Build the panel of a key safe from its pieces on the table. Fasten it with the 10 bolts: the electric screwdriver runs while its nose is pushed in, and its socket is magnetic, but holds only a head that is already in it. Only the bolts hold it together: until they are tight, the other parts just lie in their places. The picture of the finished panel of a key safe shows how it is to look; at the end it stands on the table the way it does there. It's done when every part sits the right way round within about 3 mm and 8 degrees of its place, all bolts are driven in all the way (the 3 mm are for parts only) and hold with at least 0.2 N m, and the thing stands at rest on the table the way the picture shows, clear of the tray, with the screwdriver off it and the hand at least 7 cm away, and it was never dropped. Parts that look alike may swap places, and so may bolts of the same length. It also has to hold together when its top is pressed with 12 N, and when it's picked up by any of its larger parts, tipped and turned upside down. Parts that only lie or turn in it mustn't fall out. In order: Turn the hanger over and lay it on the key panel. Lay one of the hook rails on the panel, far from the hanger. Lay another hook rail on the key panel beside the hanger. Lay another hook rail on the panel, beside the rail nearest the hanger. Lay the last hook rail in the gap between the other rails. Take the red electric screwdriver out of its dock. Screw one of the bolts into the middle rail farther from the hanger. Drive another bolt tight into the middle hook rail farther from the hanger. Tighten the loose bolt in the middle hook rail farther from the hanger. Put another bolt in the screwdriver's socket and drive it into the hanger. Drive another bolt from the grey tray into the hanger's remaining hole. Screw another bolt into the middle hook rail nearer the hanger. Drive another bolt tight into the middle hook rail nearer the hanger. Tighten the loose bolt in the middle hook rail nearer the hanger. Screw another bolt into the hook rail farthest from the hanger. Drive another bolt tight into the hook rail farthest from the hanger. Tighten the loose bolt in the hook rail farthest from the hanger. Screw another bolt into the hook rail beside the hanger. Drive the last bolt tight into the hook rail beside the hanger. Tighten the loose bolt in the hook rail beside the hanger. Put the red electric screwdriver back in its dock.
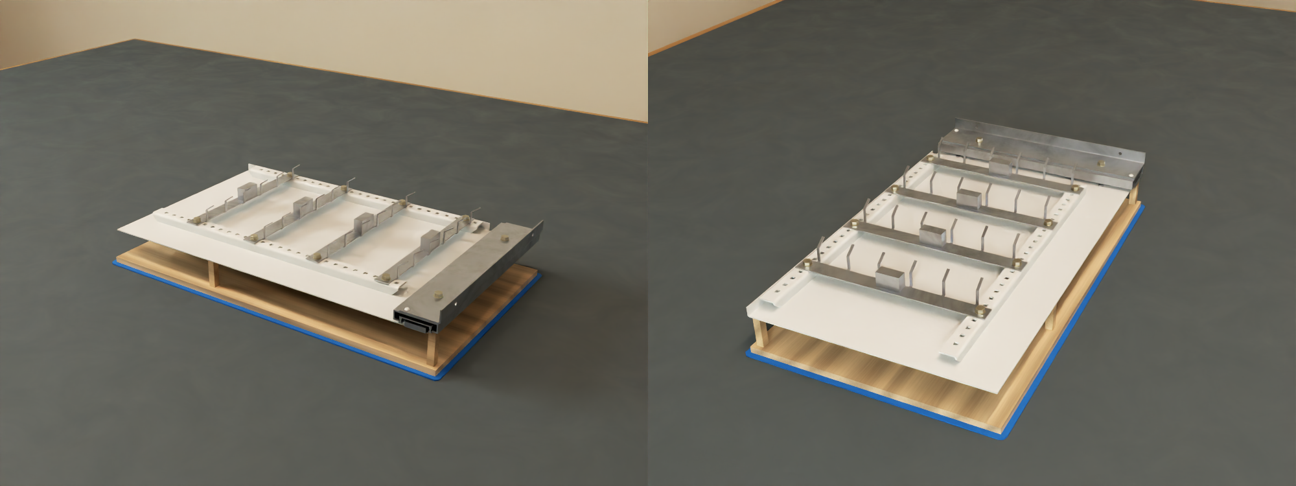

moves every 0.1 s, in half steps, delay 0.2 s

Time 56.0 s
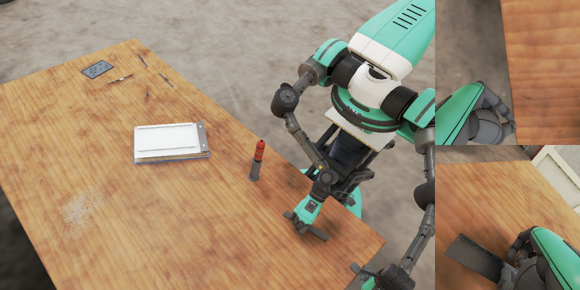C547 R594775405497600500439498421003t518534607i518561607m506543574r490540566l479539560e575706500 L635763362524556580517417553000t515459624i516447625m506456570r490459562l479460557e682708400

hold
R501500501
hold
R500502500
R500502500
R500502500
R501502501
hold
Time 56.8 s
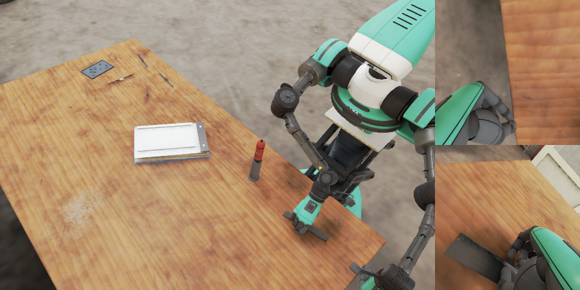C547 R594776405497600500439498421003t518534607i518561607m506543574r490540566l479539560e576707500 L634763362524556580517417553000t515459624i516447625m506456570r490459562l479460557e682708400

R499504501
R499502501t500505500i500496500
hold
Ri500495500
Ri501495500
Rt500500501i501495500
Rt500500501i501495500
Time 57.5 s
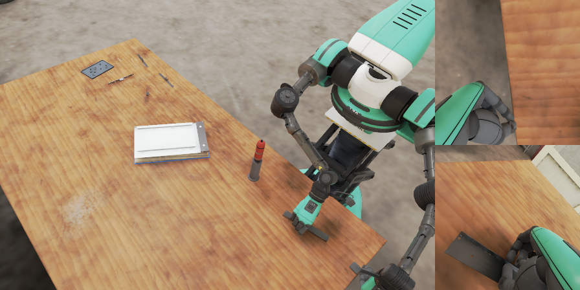C547 R594776405497600500439498421000t518539606i518557608m506543574r490540566l479539560e575707500 L635763362524556580517417553000t515459624i516447625m506456570r490459562l479460557e682708400

Rt500502501i499500500
Rt500503501
Rt500504500
R500502500t500500499i500497498m500500499
Rt500501498i501494497m500500497r500500497l501500497
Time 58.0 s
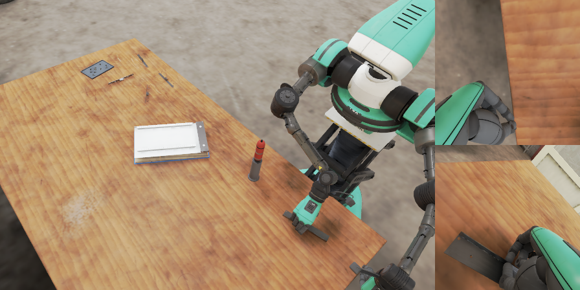C547 R594776405497600500439498421000t517541606i519555608m506543574r490540566l479539560e575707500 L635763362524556580517417553000t515459624i516447625m506456570r490459562l479460557e682708400

hold
R500500500i501495498m500500497r500500497
Ri501496499m500500497r500500497l500500497
Rt501502499m500500497
Rm500500497r500500497
Rm500500497r500500497l501501498
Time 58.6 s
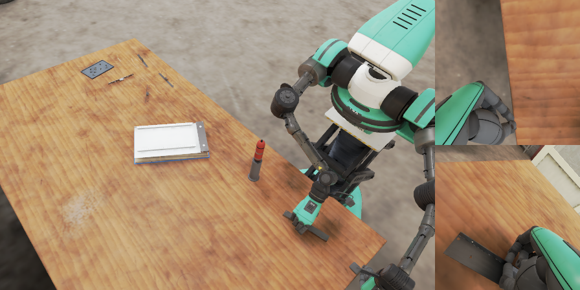C547 R594776405497600500439498421000t517540605i519552607m506543571r490540563l479539556e575707500 L634763362524556580517417553000t515459624i516447625m506456570r490459562l479460557e682708400

Rt500503499m500500497
Rm500500497r500501498l500501498
Rm500501498l500501499
R500496500
R500490500m500501499r499501499
R499482501i500496498
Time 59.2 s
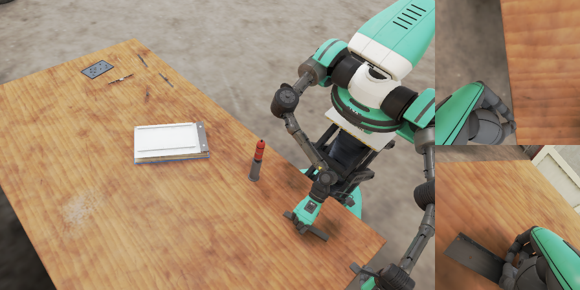C547 R594776405497600500439498421000t518540606i520552608m506544565r490541558l479540553e575707500 L634763362524556580517417553000t515459624i516447625m506456570r490459562l479460557e682708400

R499474501r500501499
R499468501
R500466500t501504498
R503470500
R503478500
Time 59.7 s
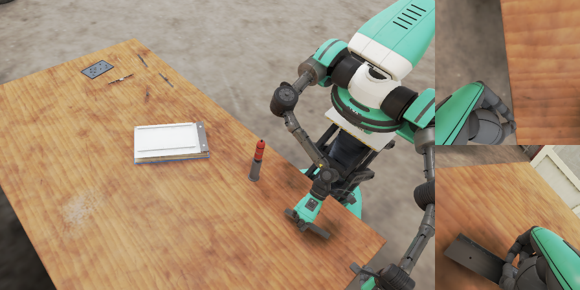C547 R594772405497600500439498421000t517540606i519552608m506544564r490542558l479541552e574705501 L635763362524556580517417553000t515459624i516447625m506456570r490459562l479460557e682708400

R503488500
hold
hold
R500498500
hold
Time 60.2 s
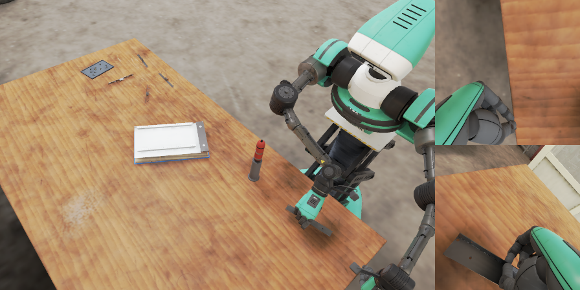C547 R594767405497600500439498421000t518540606i519552608m506544564r490542557l479541552e574703501 L634763362524556580517417553000t515459624i516447625m506456570r490459562l479460557e682708400

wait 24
Ri501496497
hold
R501498504
R502488517500498500500
R506476533500496500500t500503499
R510464551500494500500e463474534
R515456566500492500500
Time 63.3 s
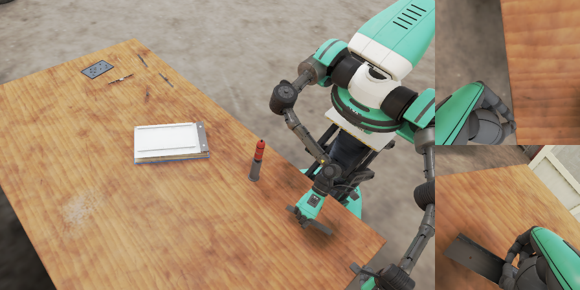C547 R594766406497600500440498420000t518540606i519552608m506544564r490542557l479541552e573703502 L635764362524556580517417553000t515459624i516447625m506456570r490459562l479460557e682708400

R516450576500492500500
R516448578500490500500
R510450581501486499500e460468559
R503454582501482499500
R496460586501478499500
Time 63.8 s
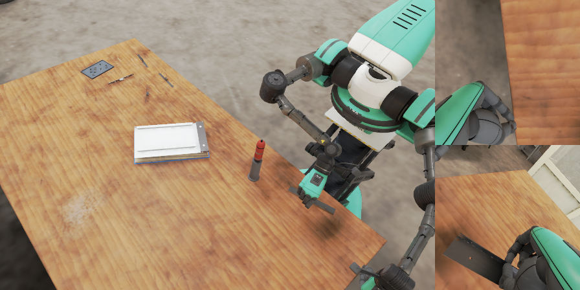C547 R597757420496600499444497417000t518540606i519552608m506544564r490542557l479541552e563697513 L634763362524556580517417553000t515459624i516447625m506456570r490459562l479460557e682708400

R490468589501474499500
R480474590503470500500e464480608
R473480591503468500500t501504498
R463486589503464497500
R457492586503462497500
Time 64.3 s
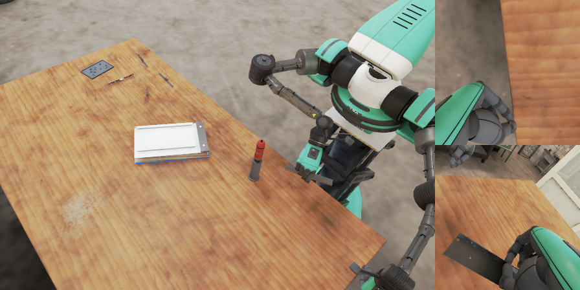C547 R596747444497600499463497407000t518540606i519552608m506544564r490542557l479541552e553691534 L635764362524556580517417553000t515459624i516447625m506456570r490459562l479460557e682708400

R453494582501460499500
R453496582501458499500
R453496582501458499500
R452498583501460499500
R451500582501460499500
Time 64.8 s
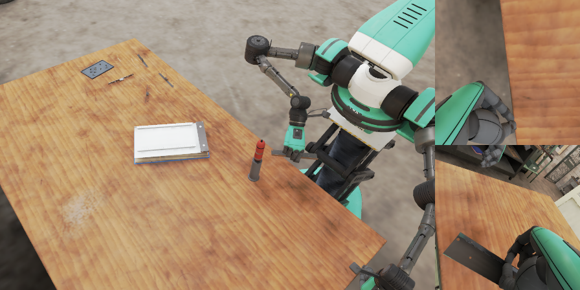C547 R586745465498600499495499400000t518540606i519552608m506544564r490542557l479541552e552690568 L634764362524556580517417553000t515459624i516447625m506456570r490459562l479460557e681708400

R451500582501458499500
R452502578501458499500
R452504572501460499500
R450506563501460499500
R447508558501458499500
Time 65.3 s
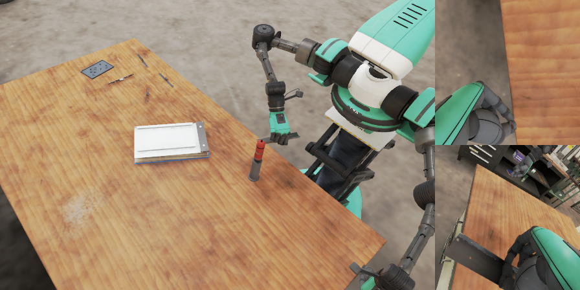C547 R575745486499600499530499405000t518540606i519552608m506544564r490542557l479541552e562692593 L634763362524556580517417553000t515459624i516447625m506456570r490459562l479460557e681708400

R447508552503458500500
R447508546503460500500
R446508539503460500500
R444510531503458500500
R444516525503458500500
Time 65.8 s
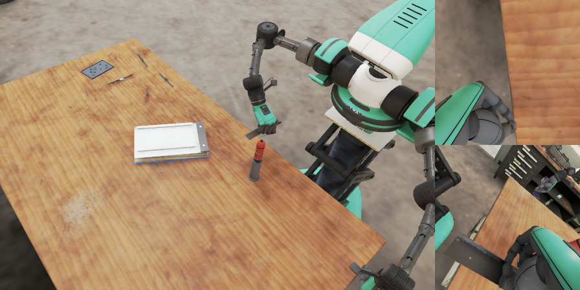C547 R562746500499600499561500421000t518540606i519552608m506544564r490542557l479541552e566692599 L634763362524556580517417553000t515459624i516447625m506456570r490459562l479460557e681708400

R444520522503460500500
R443520521503460500500e474496461
R443516518501460501500i500497498
R441514516501460501500
R444514516501460501500
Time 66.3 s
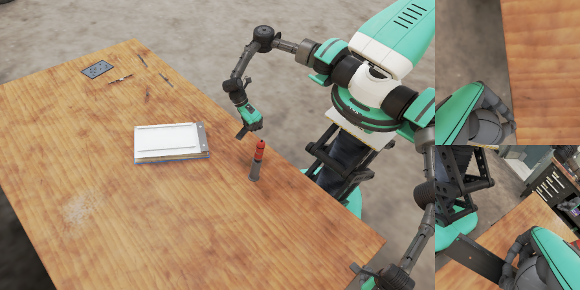C547 R549750507499600500583500444000t518540606i519552608m506544564r490542557l479541552e561693591 L634763362524556580517417553000t515459624i516447625m506456570r490459562l479460557e682708400

R453512514501468501500t500504498
R466510510501476501500
R481506506
hold
hold
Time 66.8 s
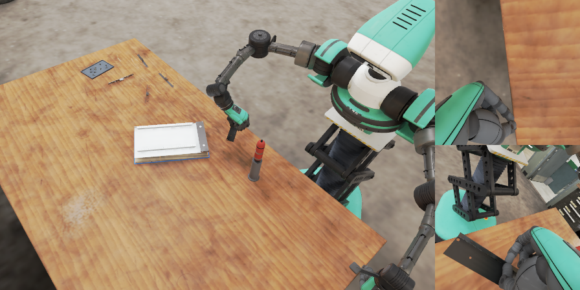C547 R535754511499600500597501475000t518540606i519552608m506544564r490542557l479541552e555693581 L634763362524556580517417553000t515459624i516447625m506456570r490459562l479460557e682708400

hold
hold
hold
R500498500500498500500 B499495504
B499485512
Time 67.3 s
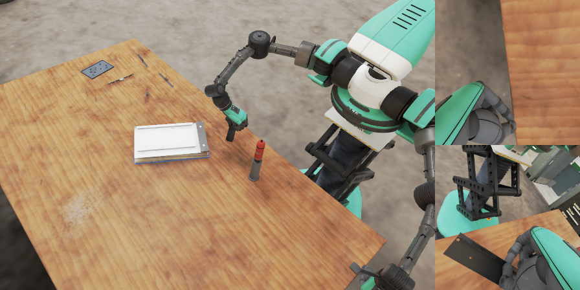C547 R534754511499600500597501476000t518540606i519552608m506544564r490542557l479541552e555693580 L635763362524556580517417553000t515459624i516447625m506456570r490459562l479460557e682708400

B498473521
R497502506 B497463528
B496454535
B496447541
B496442546
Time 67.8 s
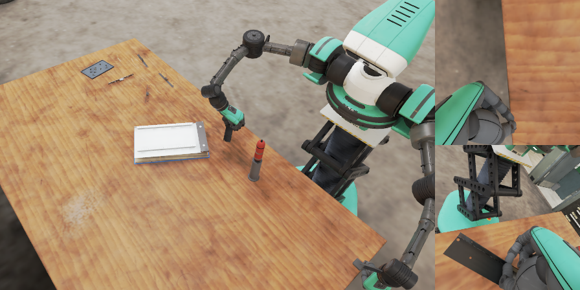C547 R530754511499600500598501482000t518540606i519552608m506544564r490542557l479541552e547693581 L637764367520555581514417554000t515459624i516447625m506456570r490459562l479460557e683708408

B496439548
B496438548
B496440546
B496444544
B496450539
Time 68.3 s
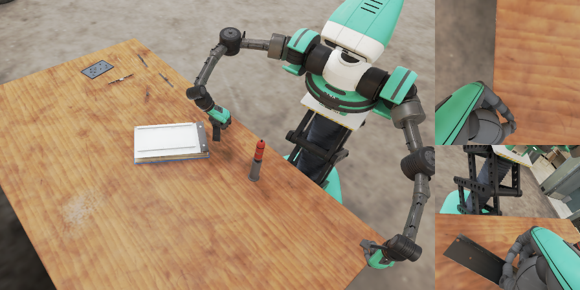C547 R517754512499600500600501496000t518540606i519552608m506544564r490542557l479541552e521693584 L643763385508556583506417555000t515459624i516447625m506456570r490459562l479460557e682708434

B497458533
B497467525
B498478517
B499490508
hold
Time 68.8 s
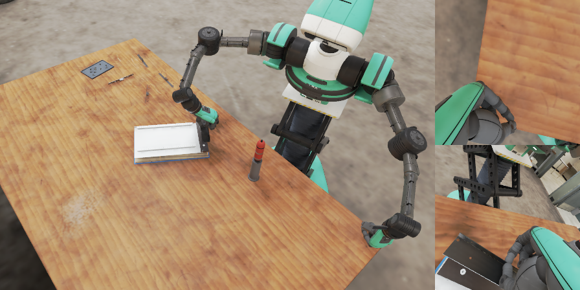C547 R502754511499600500599501511000t518540606i519552608m506544564r490542557l479541552e500693582 L646763403496556583498417556000t515459624i516447625m506456570r490459562l479460557e679708454

hold
hold
hold
hold
hold
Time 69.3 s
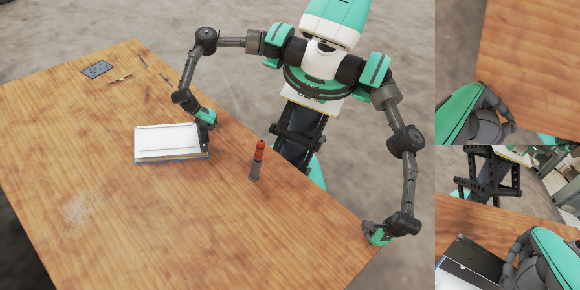C547 R502754510499600500599501512000t517540606i519552608m506544564r490542557l479541552e497693582 L647764404495556583497417555000t515459624i516447625m506456570r490459562l479460557e679708456

hold
hold
hold
hold
hold
